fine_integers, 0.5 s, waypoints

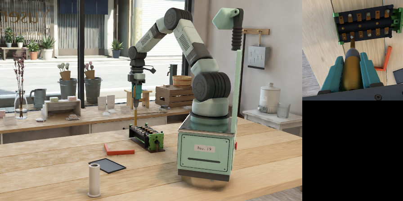R 415 -376 250, 0 0 -100, -70 72 0, 30. Camera -153 1513 623, 25 -95 -20, -97 -26 3
41482,-37575,24956,11843,-29085,-37,2991

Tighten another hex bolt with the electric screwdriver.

41156,-38078,23888,11841,-29088,-31,1993
